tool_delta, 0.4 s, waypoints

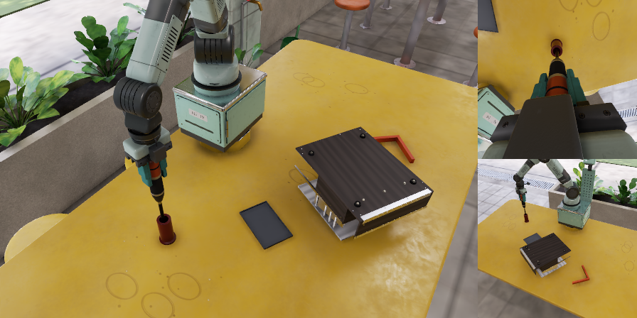R -203 654 645, -1 100 0, -69 0 -72, 34. Camera 911, 0 68 73, 100 0 0

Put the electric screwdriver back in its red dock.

R501500539500500500466
